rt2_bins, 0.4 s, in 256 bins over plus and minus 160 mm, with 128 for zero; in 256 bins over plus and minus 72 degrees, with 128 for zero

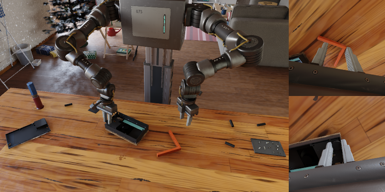R 494 -155 66, 14 -3 -99, -28 -96 -1, 22. L 459 271 152, 0 0 -100, 72 69 0, 44. Base. Camera 1221 291 892, -75 -23 -62, -28 96 -2

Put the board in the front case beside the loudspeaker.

0 129 128 125 130 134 128 255 128 128 128 128 128 128 153 128 128 128
